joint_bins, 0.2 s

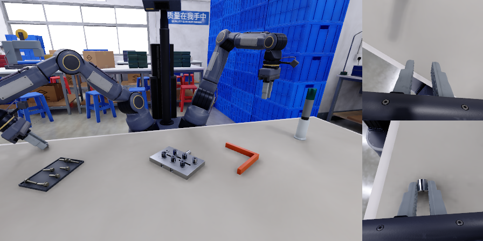R joints 45 34 -21 64 11 103 -166, 297 -539 18, -15 59 -79, 97 24 -1, 15. L joints -24 -6 -37 93 -23 87 17, 332 400 173, 1 0 -100, 50 -86 1, 25. Torso joints 310. Base. Camera 1046 -164 369, -91 22 -36, 23 97 0

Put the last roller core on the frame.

125 122 128 129 127 131 131 20 128 128 128 128 128 128 128 59 128 128 128 128
